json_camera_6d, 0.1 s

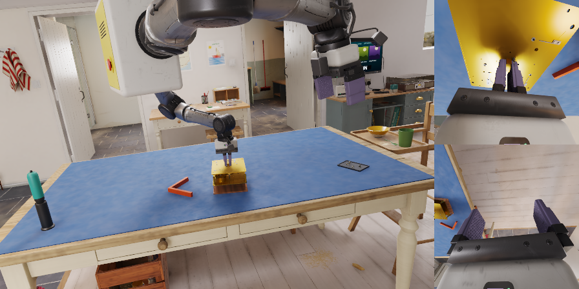R 272 -111 669, 27 91 32, 26 26 -93, 94. L 47 77 1316, 10 95 29, -99 10 3, 7. Base. Camera 570, -10 -95 -29
{"right": {"position": [0.272, -0.111, 0.669], "rotation": [0.928, -0.332, 0.168, 0.260, 0.255, -0.931], "gripper": 0.094}, "left": {"position": [0.047, 0.077, 1.316], "rotation": [-0.005, 0.290, -0.957, -0.995, 0.095, 0.034], "gripper": 0.007}, "base": [0.000, 0.000, 0.000]}

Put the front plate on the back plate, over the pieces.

{"right": {"position": [0.273, -0.111, 0.669], "rotation": [0.928, -0.333, 0.168, 0.260, 0.255, -0.931], "gripper": 0.094}, "left": {"position": [0.048, 0.078, 1.317], "rotation": [-0.005, 0.288, -0.958, -0.995, 0.096, 0.034], "gripper": 0.000}, "base": [0.000, 0.000, 0.000]}
